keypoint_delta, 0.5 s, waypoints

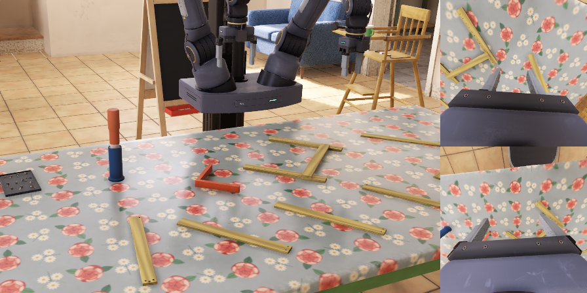R 62 403 1862, 0 100 0, 91 0 41, 110. L 464 434 1895, 0 100 1, 80 -1 60, 57. Base. Camera 1446, 1 36 93, 100 -2 0

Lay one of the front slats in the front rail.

R500500500 L629648520470501517533500479
